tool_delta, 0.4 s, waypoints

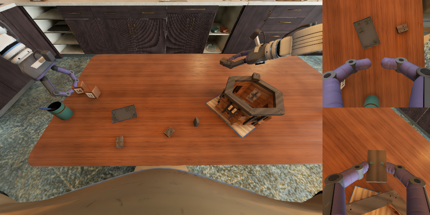R 319 298 472, -43 66 61, 70 -18 69, 21, tips 0 -18 145, 0 19 145. L -343 314 303, 42 91 0, 0 0 -100, 15, tips 0 16 130, 0 -16 131. Base. Head 0 55. Camera 575, 0 82 57, 100 0 0

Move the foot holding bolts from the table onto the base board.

R362552468495493533485t500523489i500466481 L501500500500500500499t500500500i500501500 B500500500 E500500
